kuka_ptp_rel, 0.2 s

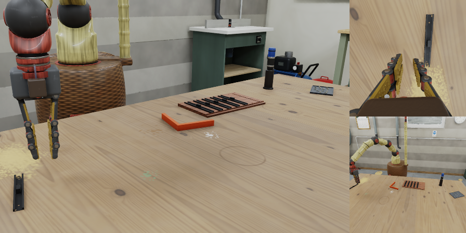R joints 2 39 24 63 0 53 -16, 749 -21 77, 0 1 -100, 24 -97 -1, 24. Torso joints 165. Base. Camera 1487 134 389, -93 17 -32, 18 98 2

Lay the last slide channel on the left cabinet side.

PTP_REL {A1 2.13, A2 4.84, A3 -2.57, A4 -5.34, A5 0.20, A6 3.07, A7 -1.75}
